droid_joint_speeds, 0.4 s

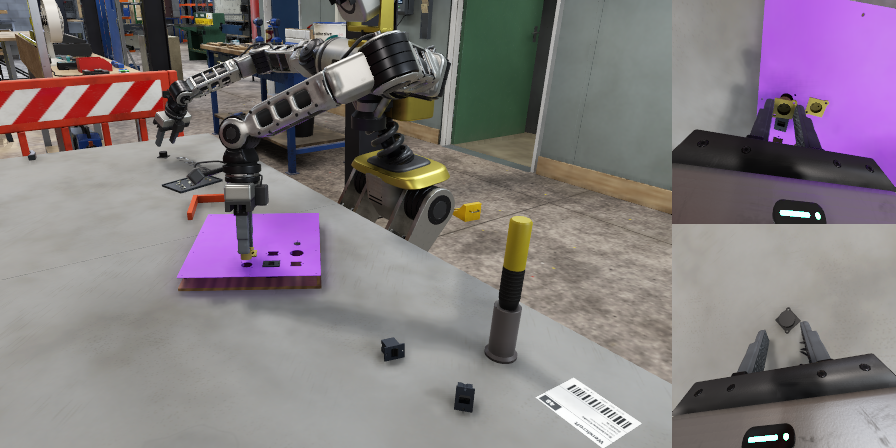R joints 40 87 -59 80 -125 58 78, 386 -686 63, 19 -53 -83, -94 -34 0, 45. L joints 105 37 -126 91 -89 67 18, 503 250 72, 10 17 -98, -54 -82 -19, 28. Torso joints 356. Base. Camera 838 1074 485, -50 -77 -39, -84 55 0

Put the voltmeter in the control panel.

[0.00, -0.01, 0.00, -0.02, 0.00, -0.01, -0.02, 0.59, 0.00, 0.00, 0.00, 0.00, 0.00, 0.00, 0.00, 0.83, 0.000, 0.000, 0.000, 0.000]
